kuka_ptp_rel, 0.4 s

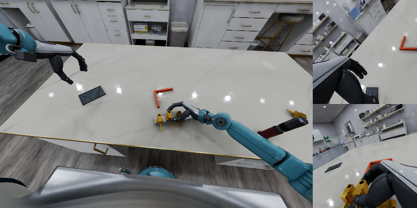R joints 30 44 -50 109 81 -25 31, 429 -42 63, -24 85 -47, 96 27 -1, 37, tips 15 21 124, 21 72 126, 4 73 126. L joints 94 85 -67 127 80 -73 34, 451 342 272, 0 1 -100, -99 17 0, 60, tips 15 -9 124, 21 -85 125, 5 -84 125. Torso joints 252. Base. Camera 162 7 535, 57 6 -82, 10 -100 0

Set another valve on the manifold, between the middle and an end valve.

R: PTP_REL {A1 -0.61, A2 0.21, A3 -0.11, A4 0.09, A5 -1.93, A6 0.39, A7 1.43}
R: GRIP(22.6)
L: GRIP(60.6)
